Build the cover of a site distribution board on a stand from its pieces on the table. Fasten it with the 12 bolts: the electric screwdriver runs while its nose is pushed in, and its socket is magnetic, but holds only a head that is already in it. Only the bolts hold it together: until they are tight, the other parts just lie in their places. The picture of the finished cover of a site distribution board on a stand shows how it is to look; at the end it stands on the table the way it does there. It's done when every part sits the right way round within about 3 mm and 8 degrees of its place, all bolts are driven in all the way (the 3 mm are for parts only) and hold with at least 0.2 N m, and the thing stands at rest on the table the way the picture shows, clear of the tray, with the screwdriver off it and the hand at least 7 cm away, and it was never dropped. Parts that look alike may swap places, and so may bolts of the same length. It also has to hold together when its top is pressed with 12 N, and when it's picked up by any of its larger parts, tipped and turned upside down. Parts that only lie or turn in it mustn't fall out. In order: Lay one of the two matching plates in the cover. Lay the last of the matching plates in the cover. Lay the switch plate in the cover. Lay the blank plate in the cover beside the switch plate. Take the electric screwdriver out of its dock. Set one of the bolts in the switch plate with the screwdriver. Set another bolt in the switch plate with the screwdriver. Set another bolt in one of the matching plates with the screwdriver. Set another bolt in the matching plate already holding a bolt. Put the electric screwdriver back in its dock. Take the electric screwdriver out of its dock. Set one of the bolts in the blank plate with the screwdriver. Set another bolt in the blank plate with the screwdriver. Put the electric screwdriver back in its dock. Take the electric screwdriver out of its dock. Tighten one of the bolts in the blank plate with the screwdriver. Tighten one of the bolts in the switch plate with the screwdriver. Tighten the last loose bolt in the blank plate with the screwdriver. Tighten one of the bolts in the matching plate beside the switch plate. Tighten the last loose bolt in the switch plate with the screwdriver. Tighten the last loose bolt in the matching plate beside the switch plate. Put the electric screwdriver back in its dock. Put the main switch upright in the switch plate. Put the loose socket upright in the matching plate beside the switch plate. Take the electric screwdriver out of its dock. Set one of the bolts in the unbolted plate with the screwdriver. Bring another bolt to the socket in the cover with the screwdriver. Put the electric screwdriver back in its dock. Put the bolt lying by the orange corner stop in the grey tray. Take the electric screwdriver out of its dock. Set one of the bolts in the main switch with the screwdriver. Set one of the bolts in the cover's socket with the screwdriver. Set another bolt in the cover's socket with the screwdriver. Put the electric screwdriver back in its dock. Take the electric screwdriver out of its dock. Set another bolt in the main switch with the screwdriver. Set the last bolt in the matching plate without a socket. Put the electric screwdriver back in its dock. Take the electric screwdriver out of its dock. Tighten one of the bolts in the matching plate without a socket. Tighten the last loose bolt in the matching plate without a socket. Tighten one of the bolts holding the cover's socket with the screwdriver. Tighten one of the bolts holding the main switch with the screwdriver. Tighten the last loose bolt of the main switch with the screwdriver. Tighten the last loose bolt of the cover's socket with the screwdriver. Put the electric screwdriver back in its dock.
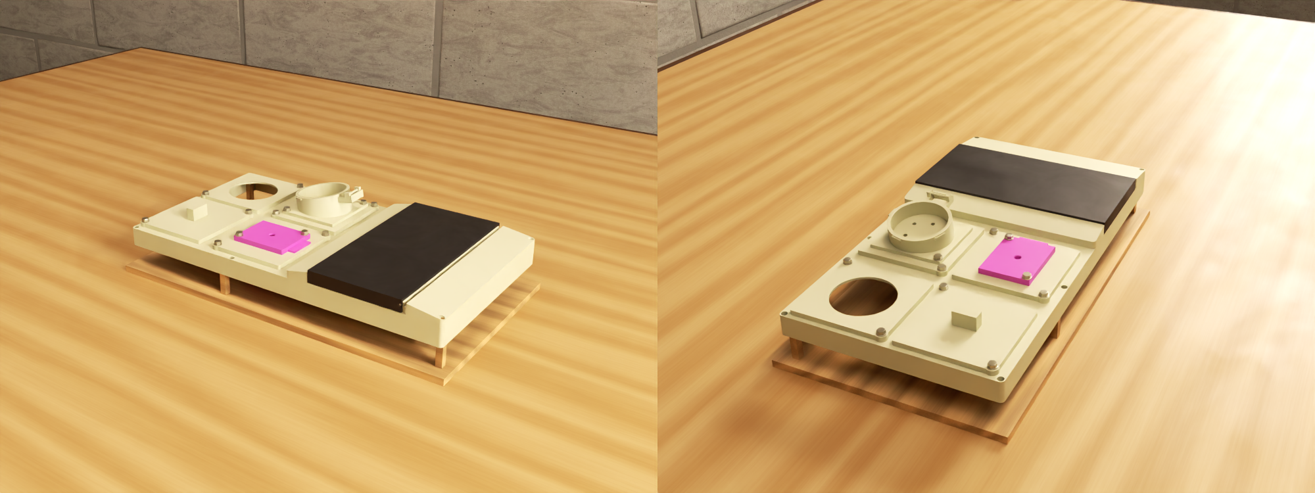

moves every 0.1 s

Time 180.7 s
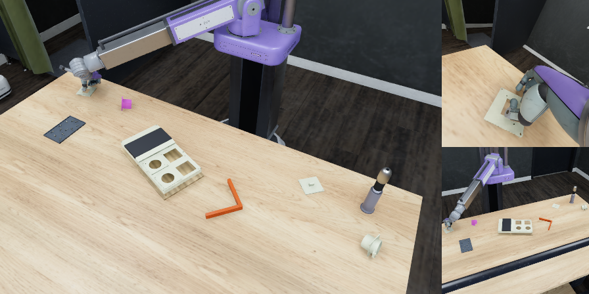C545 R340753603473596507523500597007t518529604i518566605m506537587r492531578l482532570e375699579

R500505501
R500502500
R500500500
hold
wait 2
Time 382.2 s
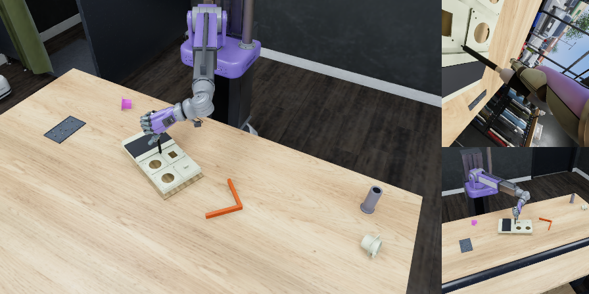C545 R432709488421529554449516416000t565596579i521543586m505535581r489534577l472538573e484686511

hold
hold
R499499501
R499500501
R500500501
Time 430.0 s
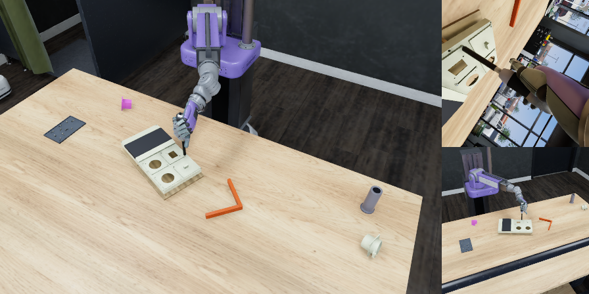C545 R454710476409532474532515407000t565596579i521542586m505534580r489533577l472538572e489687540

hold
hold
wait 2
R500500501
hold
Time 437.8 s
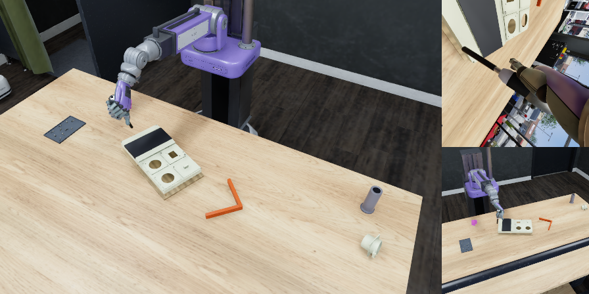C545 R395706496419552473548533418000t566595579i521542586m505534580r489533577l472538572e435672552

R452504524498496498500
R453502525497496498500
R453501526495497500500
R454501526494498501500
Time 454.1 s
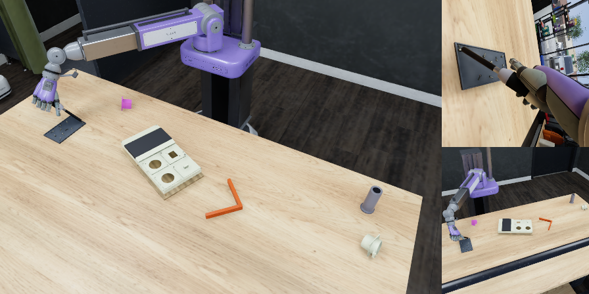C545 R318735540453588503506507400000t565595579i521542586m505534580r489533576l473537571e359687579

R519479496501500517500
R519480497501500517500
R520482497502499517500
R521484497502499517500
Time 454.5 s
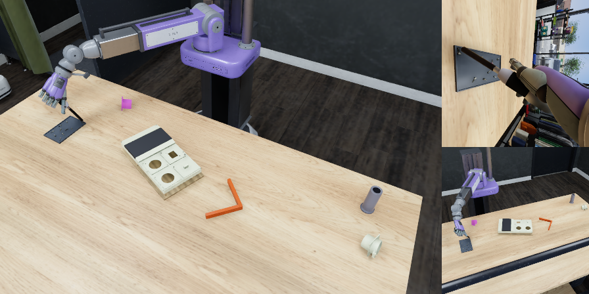C545 R325727539432573504505510401000t566595579i521542586m505534580r489533576l473537571e376685578

R521485496501500516500
R522487497501500516500
R523489498501500517500
R524490498501499517500
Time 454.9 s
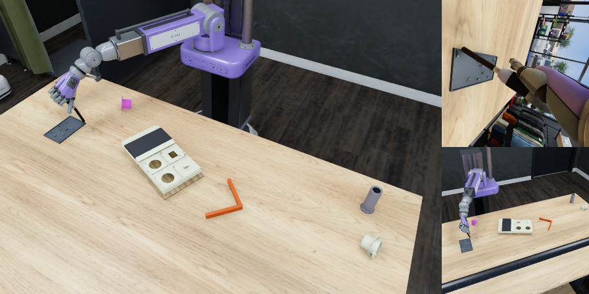C545 R333721537416554506502513401000t566595579i521542586m505534580r489533576l473537571e393687577

R524492497501499516500
R523494498501500514500
R518495498501500511500r500499496
R512497498501499507500
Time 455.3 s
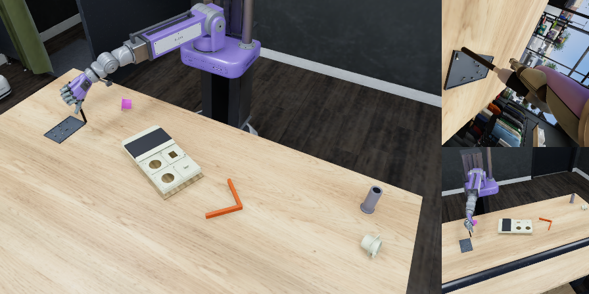C545 R342718536407535506500515401000t566595579i521542586m505534580r489533576l473537571e406692577

R505498499501500504500
R502498500500500501500
hold
hold
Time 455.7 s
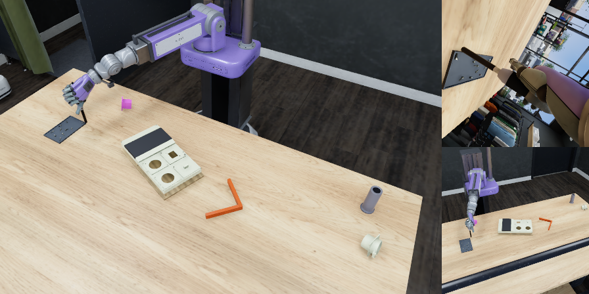C545 R343718535405532505500515401000t566595579i521542586m505534580r489533576l473537571e408693577

R500499501
hold
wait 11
R498499502
R495500503
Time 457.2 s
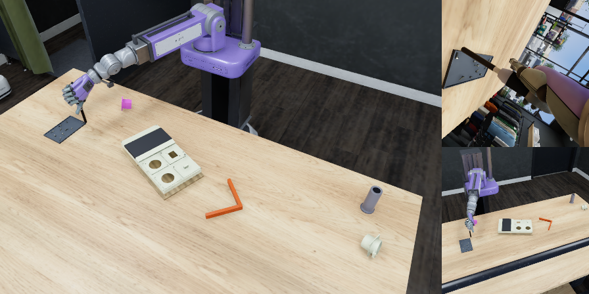C545 R343718536405532505500515401000t566595579i521542586m505534580r489533576l473537571e408693578

R490501505
R487502506
R489501506
R492500505
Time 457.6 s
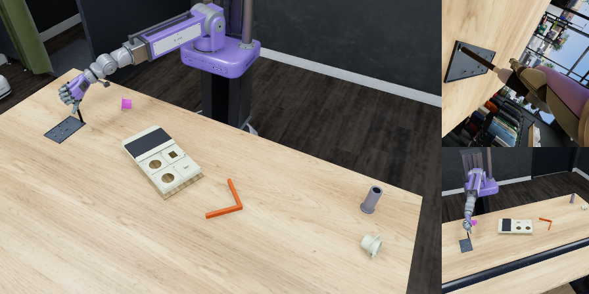C545 R338719538405532505500515401000t566595579i521542586m505534580r489533576l473537571e404694579

R496501503
R499502502
R501502501
R501501501
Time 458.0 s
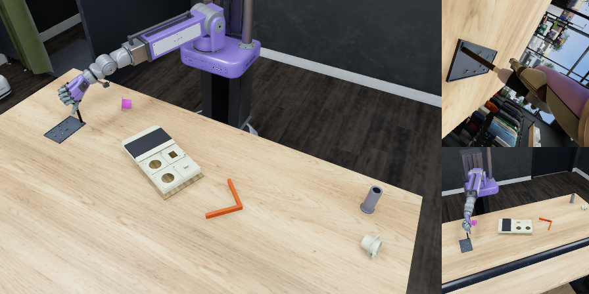C545 R337720538405532505500515401000t566595579i521542586m505534580r489533576l473537571e403695579

hold
hold
hold
hold
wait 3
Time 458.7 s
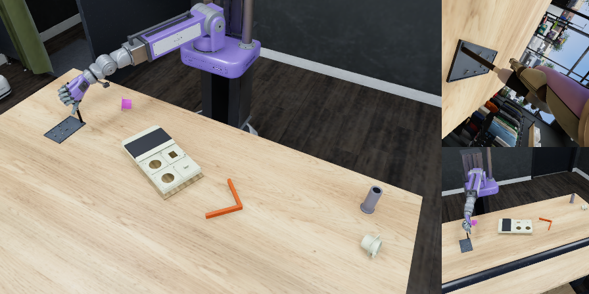C545 R337720538405532505500515401000t566595579i521542586m505534580r489533576l473537571e403695579

R500500500500497499500
R499501498500491499500
R498501496500485499500
R498501495500483500500
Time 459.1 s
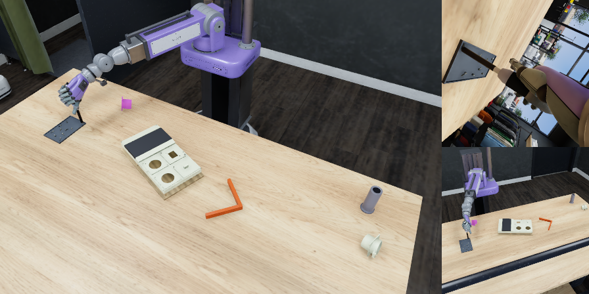C545 R337720537406534491515515402000t565595579i521542585m505534580r489533576l473537571e400695582

R499500495500482500500r500499496
R499500495500481501500
R499499495499481501500
R499499495499482500500
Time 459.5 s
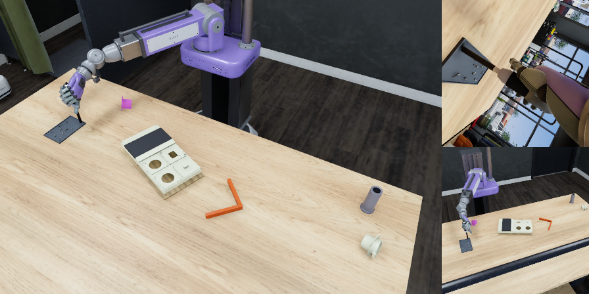C545 R337720533412533466540514409000t566595579i521542585m505534580r489533576l473537571e392695588

R501499496499485500500
R503499499500491501500
R504499501
R504499502
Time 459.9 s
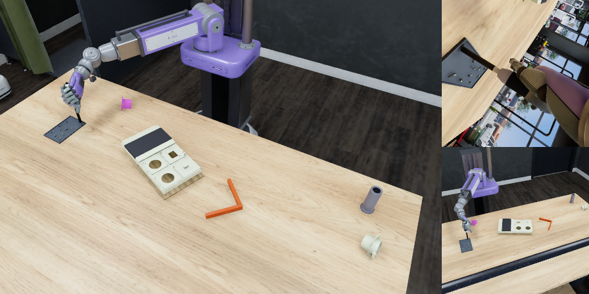C545 R338720532416532457549515414000t566595579i521542585m505534580r489533576l473537571e387695590

R504499502
R504499501
R504499500
R503498500
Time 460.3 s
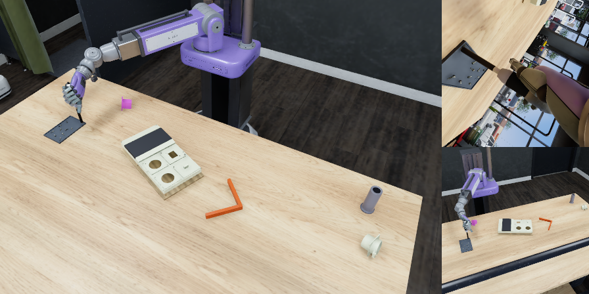C545 R340720532416532457549515414000t566595579i521542585m505534580r489533576l473537571e389695590

hold
R501496501
R500495501
R500494501
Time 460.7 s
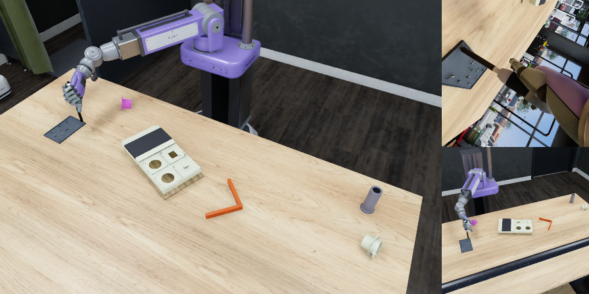C545 R340719533416532457549515414000t566595579i521542585m505534580r489533576l473537571e389694590

R500495501500500499500
R497497501500501497500
R493499500501503494500
R487500500502505490500
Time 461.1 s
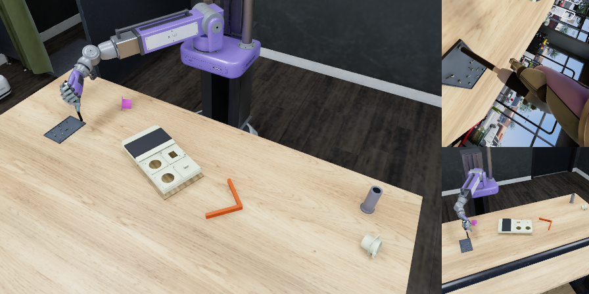C545 R338718532417537459548512413000t566595579i521542585m505534580r489533576l473537571e387692590

R483501500503506487500
R481503501503507485500
R481505501503507485500
R482507502503507485500
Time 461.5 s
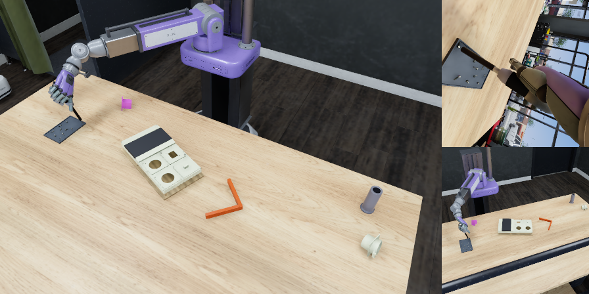C545 R330721533423556469541507409000t566595579i521542585m505534580r489533576l473537571e378689586

R482508502504507484500
R483510503504507484500
R483511504503507485500
R485512504503507485500
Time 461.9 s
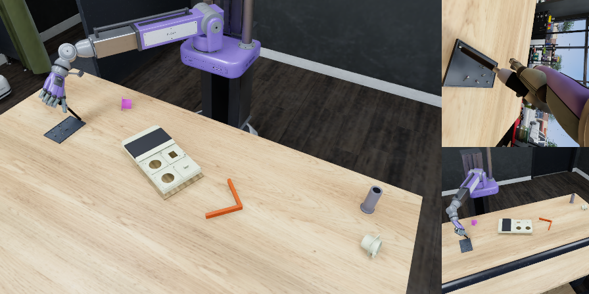C545 R322727535435573480532503405000t566595579i521542585m505534580r489533576l473537571e367687583

R486512504503507485500
R486513504503507485500
R487514505503507485500
R488515505503507485500
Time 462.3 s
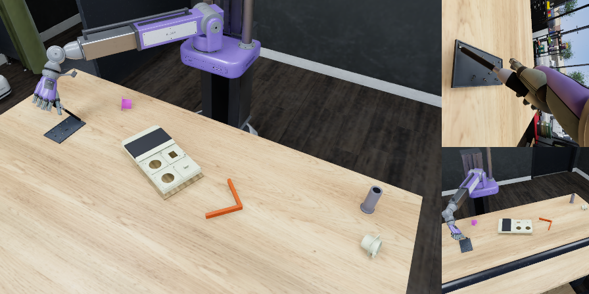C545 R317734537451587490523501403000t566595579i521542585m505534580r489533576l473537571e356688580

R488516505503507485500
R489517506503507485500
R491517507503507485500
R492517507503506485500
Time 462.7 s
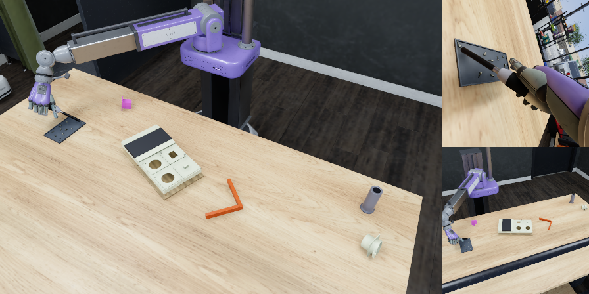C545 R313743539471596498513501401000t566595579i521542585m505534580r489533576l473537571e345692579

R493515506503506487500
R495511505502504491500
R498505503501502495500
R500501501
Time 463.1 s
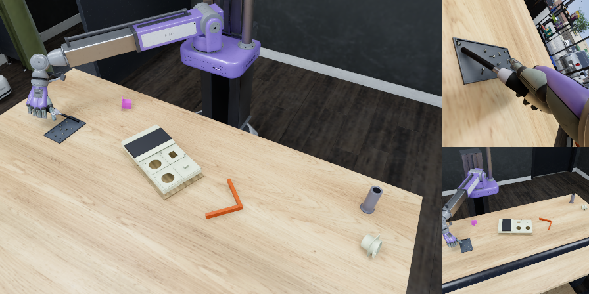C545 R311748541482598501508503400000t566595579i521542585m505534580r489533576l473537571e337696579

R501498501500501499500
hold
hold
R501498500
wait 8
R502499501
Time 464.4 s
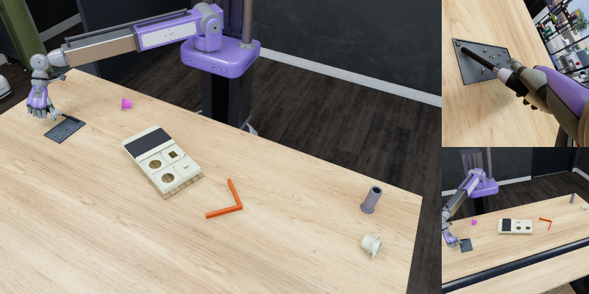C545 R312748541483599501508503400000t566595579i521542585m505534580r489533576l473537571e337696579

R503500501500500499500
R504501501
R504501501
R504500501
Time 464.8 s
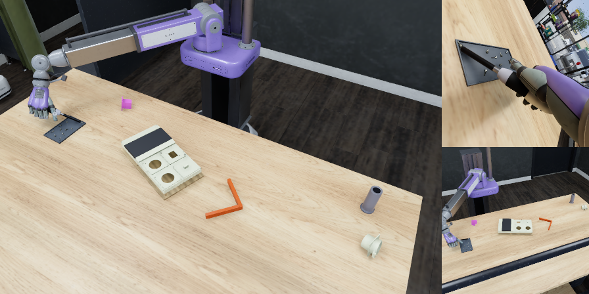C545 R313749541484599501508503400000t566595579i521542585m505534580r489533576l473537571e338697579

R504499500
R504499500
R503499500
R502502503500503499500
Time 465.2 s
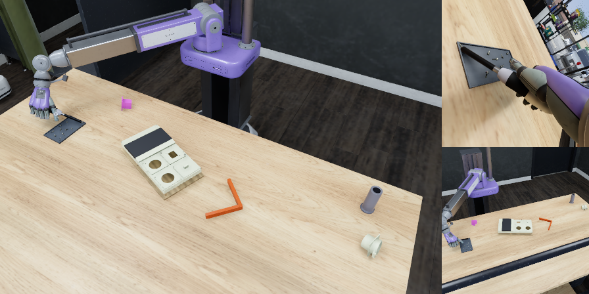C545 R314749541485599501507503400000t566595579i521542585m505534580r489533576l473537571e339697579

R502505508500506497500
R503508511499508496500
R504510511499509495500
R504511509499508494500
